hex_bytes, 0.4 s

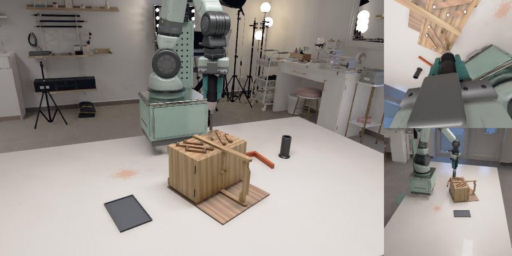R 73 239 953, 0 100 0, -98 0 19, 35. Camera 549, 1 35 94, 100 -2 0

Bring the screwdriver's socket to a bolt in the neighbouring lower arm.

7B581084E800800800FF8
